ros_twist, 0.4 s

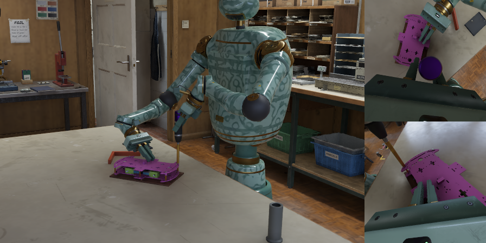R 460 -41 64, -22 80 -56, 97 26 0, 10. L 374 36 200, 34 -41 -85, -76 -64 0, 32. Base. Camera 1194 1558 626, -47 -85 -23, -88 48 1

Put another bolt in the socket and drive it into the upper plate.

right_twist: {linear: {x: 0.000, y: 0.000, z: 0.000}, angular: {x: 0.00, y: 0.00, z: 0.00}}
right_gripper: {position: 0.010}
left_twist: {linear: {x: 0.000, y: 0.000, z: 0.000}, angular: {x: 0.00, y: 0.00, z: 0.00}}
left_gripper: {position: 0.000}
cmd_vel: {linear: {x: 0.000, y: 0.000}, angular: {z: 0.000}}
